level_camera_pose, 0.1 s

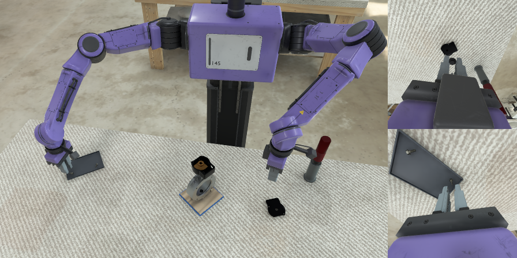R -530 968 742, -5 100 2, -30 1 -96, 16. L 240 833 598, 0 100 0, 43 0 90, 18. Camera 1008, -2 72 70, 100 3 0
R367742435495600502470501404016 L560708400500600500543500590018

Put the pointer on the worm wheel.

L544701402499600501570500571000
